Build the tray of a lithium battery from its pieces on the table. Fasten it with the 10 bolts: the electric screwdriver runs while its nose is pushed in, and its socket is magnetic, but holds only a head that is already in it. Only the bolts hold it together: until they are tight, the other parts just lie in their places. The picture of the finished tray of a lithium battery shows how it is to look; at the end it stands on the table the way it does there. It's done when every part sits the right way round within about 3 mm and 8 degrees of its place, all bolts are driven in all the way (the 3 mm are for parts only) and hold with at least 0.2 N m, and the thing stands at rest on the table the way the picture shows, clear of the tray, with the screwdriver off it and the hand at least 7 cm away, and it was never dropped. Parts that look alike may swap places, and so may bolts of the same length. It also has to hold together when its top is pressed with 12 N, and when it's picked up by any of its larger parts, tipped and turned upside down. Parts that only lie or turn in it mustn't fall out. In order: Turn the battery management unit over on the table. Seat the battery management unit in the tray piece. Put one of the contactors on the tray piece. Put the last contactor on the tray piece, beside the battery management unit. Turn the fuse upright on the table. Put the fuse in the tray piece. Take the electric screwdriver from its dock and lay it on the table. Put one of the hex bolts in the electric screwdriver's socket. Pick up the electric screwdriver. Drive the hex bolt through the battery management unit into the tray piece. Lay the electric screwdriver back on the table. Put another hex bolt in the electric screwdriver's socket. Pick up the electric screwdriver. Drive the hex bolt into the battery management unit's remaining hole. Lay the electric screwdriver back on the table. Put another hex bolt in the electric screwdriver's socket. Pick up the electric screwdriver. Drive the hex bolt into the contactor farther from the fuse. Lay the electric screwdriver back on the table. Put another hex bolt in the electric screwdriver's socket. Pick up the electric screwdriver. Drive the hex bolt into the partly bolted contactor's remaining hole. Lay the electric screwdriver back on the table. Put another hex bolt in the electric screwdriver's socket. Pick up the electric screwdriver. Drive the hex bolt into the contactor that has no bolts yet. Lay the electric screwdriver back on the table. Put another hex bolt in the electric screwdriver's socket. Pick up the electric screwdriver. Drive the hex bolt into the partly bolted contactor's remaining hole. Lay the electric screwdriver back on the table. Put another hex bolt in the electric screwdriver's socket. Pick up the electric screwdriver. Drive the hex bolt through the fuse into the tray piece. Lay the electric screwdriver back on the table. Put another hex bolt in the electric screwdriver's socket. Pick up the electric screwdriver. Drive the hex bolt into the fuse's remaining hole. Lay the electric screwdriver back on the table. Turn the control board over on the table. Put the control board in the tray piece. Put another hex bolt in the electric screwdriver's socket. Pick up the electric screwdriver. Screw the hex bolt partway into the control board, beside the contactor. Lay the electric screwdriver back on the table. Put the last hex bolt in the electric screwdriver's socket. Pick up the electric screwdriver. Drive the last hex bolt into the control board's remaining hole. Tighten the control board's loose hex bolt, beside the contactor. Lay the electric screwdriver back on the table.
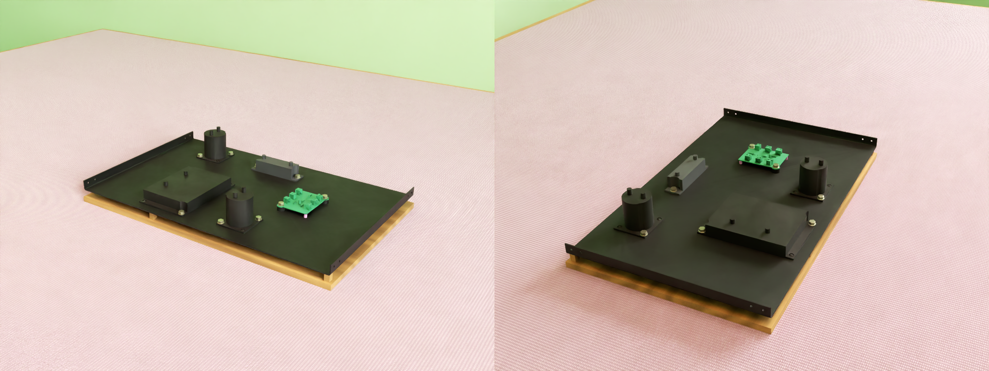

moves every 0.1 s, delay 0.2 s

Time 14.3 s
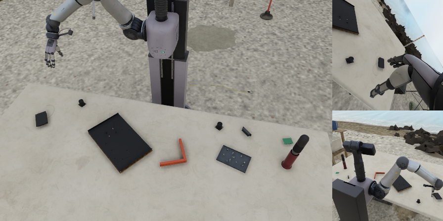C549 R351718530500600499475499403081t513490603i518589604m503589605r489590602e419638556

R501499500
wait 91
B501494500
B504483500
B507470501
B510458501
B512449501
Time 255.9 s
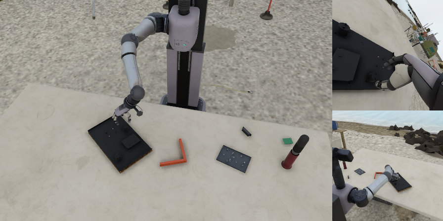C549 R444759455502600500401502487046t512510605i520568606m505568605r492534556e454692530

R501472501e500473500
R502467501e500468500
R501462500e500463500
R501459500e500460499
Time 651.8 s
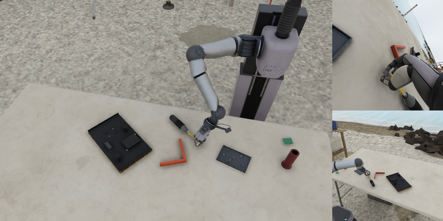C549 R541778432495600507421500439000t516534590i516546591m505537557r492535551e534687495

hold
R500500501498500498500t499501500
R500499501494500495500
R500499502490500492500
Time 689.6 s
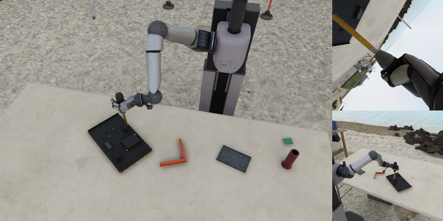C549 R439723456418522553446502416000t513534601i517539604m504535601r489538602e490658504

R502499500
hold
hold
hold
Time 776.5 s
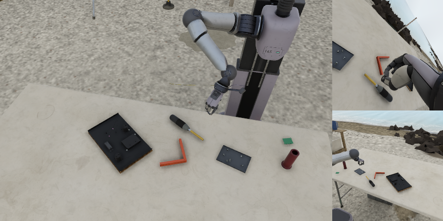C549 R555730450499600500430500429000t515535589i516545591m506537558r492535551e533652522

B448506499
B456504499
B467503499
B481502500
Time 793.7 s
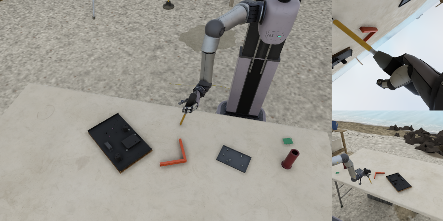C549 R517741461407501464536503407035t512515604i518563606m504563605r489563602e556665516

hold
Rt500501500
R501499500t501500500i500494500m500496500r500495500
Rt500499500
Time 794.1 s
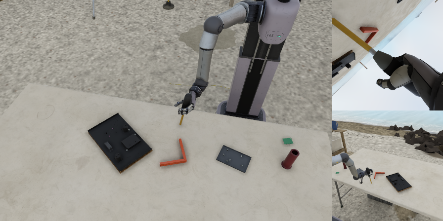C549 R514741459407509464536502407034t512515604i518562605m504562605r489563602e555663517

Ri500494500m500496500r500495500
Ri500494500m500496500r500495500
Ri500494500m500496500r500495500
Rt500501500i500494500m500496500r500495500
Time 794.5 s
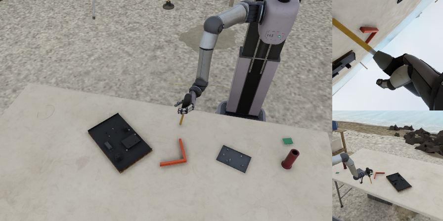C549 R514741459407509464537502407030t513515604i518556606m504558605r489558602e555664517

Ri500494500m499496500r500495500
Ri500494500m499496500r500495500
Ri500494499m500496500r500494500
Ri500493499m500495500r500494500
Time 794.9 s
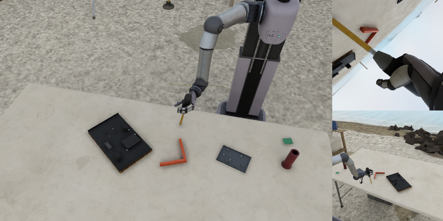C549 R514741459407509464537502407024t513515604i518549606m503553605r489552602e555664517

Rm500495500r500494500
Ri500497500m500495500r500495500
Ri500501500m500495500
Rm500495500
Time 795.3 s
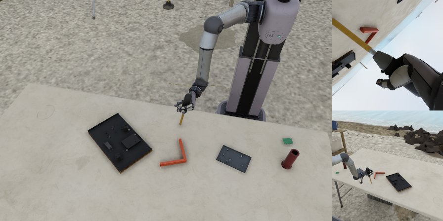C549 R514741459407509464537502407017t513515604i518543605m503547605r489545603e555664517

Rt501517497i499492497m500498498r500496500
Rt503531491i498484493m501495496
Rt504538483i498478488m501493494
Rt503527487i498480488m501494496
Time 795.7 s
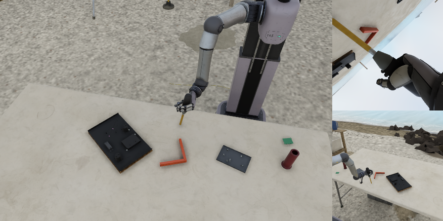C549 R514741459407509464537502407007t513522604i518541605m503542604r489541603e555664517

Rt502520492i497477486m500494498r500499500
Rt503517493
hold
Ri497480488
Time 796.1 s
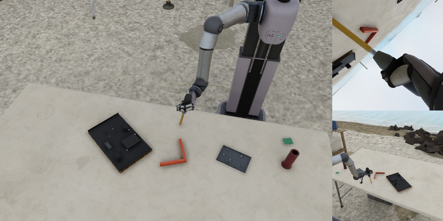C549 R514741459407509464537501407000t513535600i517539604m504537601r489539603e555664517

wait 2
Rm501498499
hold
Ri497480488
Rm500497498
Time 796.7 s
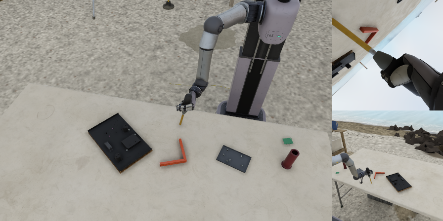C549 R514741459407509464536501407000t513534600i518539604m504536601r489538603e555664517

Rt502517493i497479488
hold
hold
Rm501498499
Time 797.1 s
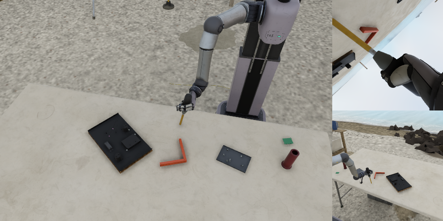C549 R514741459407509464537501407000t513534600i518540604m503536601r489538603e555664517

Ri497477487
Ri497477486
hold
Rt502516494
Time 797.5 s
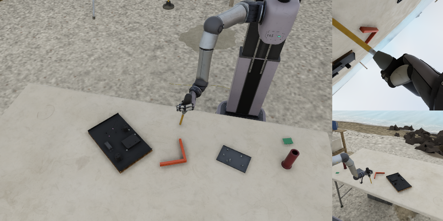C549 R514741459407509464536501407000t513534600i518541605m505536601r489538603e555664517

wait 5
Ri497478486
Rt501516494
hold
hold
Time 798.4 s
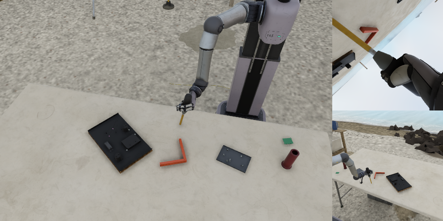C549 R514741459407509464537501407000t513534600i518538604m505536601r489538603e555664517

Ri497478486
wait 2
R501492500
R500476500
R500459499
R501449500i497477486e499457516
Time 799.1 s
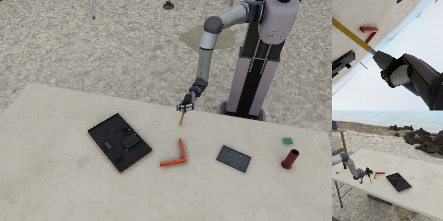C549 R514739459407509464537502407000t513534600i518538604m505536601r489538603e555661518

R502453500
R502469501
Rt501515495i497476485
hold
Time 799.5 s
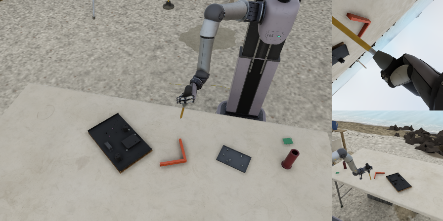C549 R514724459407509464537502407000t513534600i518539604m505536601r489538603e555649522

hold
hold
hold
hold
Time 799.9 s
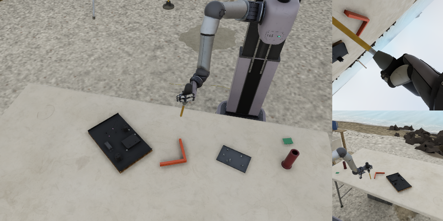C549 R514723459407509464537501407000t513533600i517539604m505536601r489538603e556648523

R502498500500500499500i497476484 B501496500
B502487500
B503476501
B504467501
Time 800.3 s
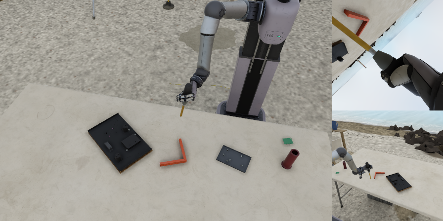C549 R513723459407509464537501407000t513533601i517538604m505536601r489538603e555648523

R497500502 B505459501
B506451501
B506444502
B507440502
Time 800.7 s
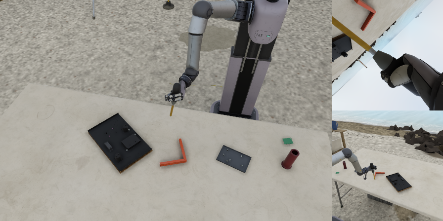C549 R494723460407510463537501407000t512533601i517538603m505536601r489538603e536648524

B508436502
B508434501
B508433501
B508434502
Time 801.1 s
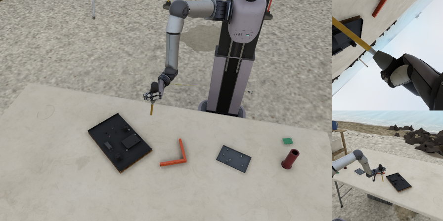C549 R467723463408510463537501407000t512533601i517538603m505536601r489538603e508648527

Ri497476484 B508437502
B507441502
B507447501
Rt501516495 B506453501
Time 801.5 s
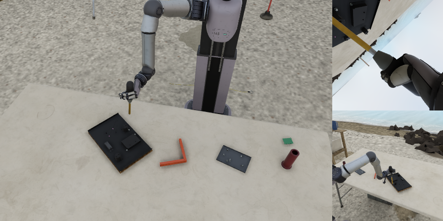C549 R439723465408510462538501407000t512533601i517538604m505536601r489538603e480648529

B505461501
B504469501
B503479501
B501489500
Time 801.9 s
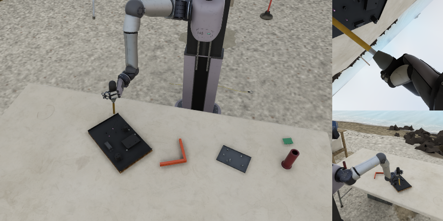C549 R421723466408510462538501408000t512532601i517538604m505536601r489538603e463648530

hold
hold
hold
hold
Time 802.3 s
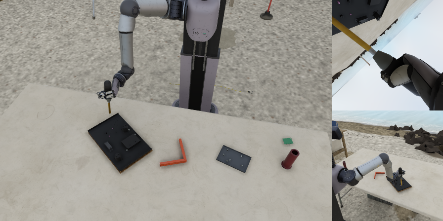C549 R420723466408510462538501408000t512532601i517538604m505536601r489538603e460648531

hold
hold
Ri497475483
hold
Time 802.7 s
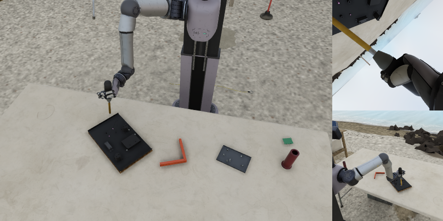C549 R419723466408510462538501408000t512532601i517538604m505536601r489538603e460648531

hold
Rt501517494
hold
hold
Rt501516494
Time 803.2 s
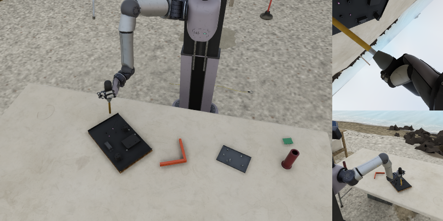C549 R419723466408510462538501408000t512532601i517538604m505536601r489538603e460648531

R503498499500499499500
R510497485501494496500
R518495468501487492500t501516495
R524496453502482489500
R525498449502480488500
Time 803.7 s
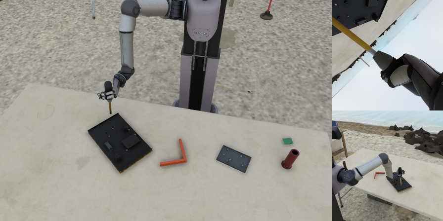C549 R421723461411513456544500410000t512533601i517538604m505536601r489538603e461648530

R519499463502485491500
R511499481
R505498495
hold
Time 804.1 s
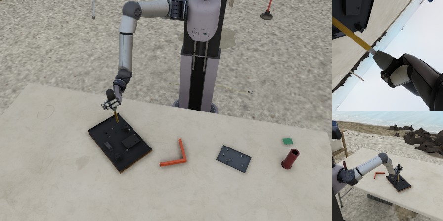C549 R428723447422523442559496419000t512532601i517538603m505536601r489538603e462649528

hold
hold
hold
hold
hold
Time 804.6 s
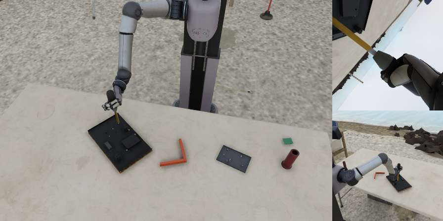C549 R428723446423523441560496420000t512532601i517537603m505536601r489538603e462649528

hold
hold
hold
hold
Rt502517494
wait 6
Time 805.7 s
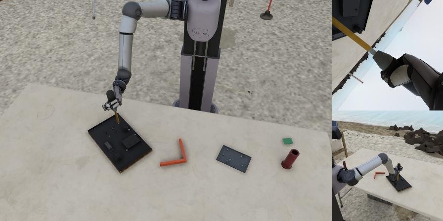C549 R428723446423523441560496420000t512532601i517537603m505536601r489538603e462649528

hold
hold
hold
hold
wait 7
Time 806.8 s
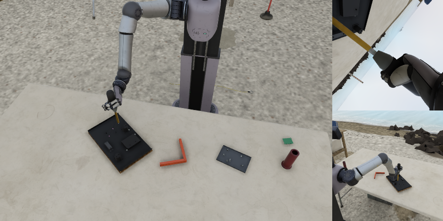C549 R428723446423523441560496420000t512532601i517537603m505536601r489538603e462649528

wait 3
R502502502
R502511504499500501500
R503518505498500501500
R503521504498500501500
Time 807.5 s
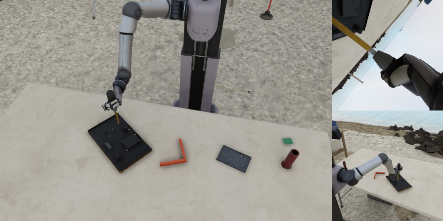C549 R428724447423523441560496420000t512532601i517537603m505536601r489538603e462651527

R503521503
R502522502
R501519502e498519497
hold
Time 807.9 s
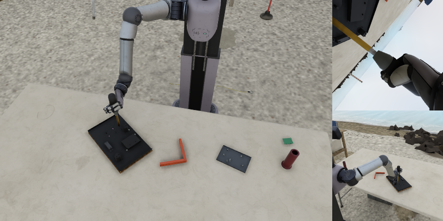C549 R429732448422521441560495420000t512532601i517537603m505536601r489538603e462658525

hold
hold
hold
hold
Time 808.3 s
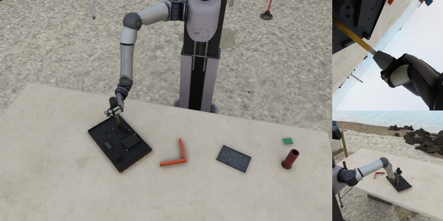C549 R428736448422521440560494420000t512532601i517537603m505536601r489538603e461661524

hold
R501499501
R501500501
R501501502
R502501501
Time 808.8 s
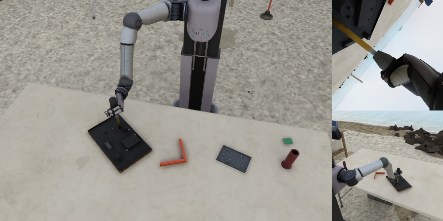C549 R428736448422521440560495420000t512532601i517537603m505536601r489538603e461661524

R502501501
R502502501
R502502501
hold
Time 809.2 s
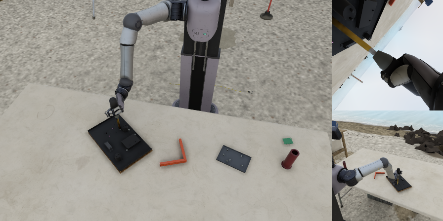C549 R429738448422521440560495420000t512532601i517537603m505536601r489538603e461662524

R501501501
R501498500
hold
R501498501
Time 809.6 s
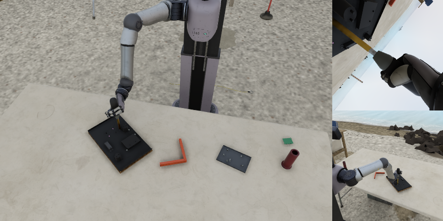C549 R429738448422521440560495420000t512532601i517537603m505536601r489538603e462662524

hold
hold
hold
hold
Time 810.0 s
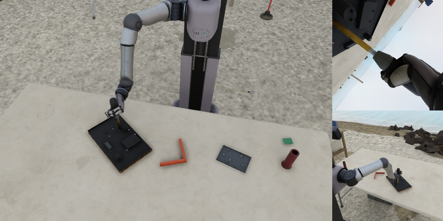C549 R429738448423521440560495420000t512532601i517537603m505536601r489538603e461662524

hold
R501500500
R501501500
R501502500
R501498501
hold
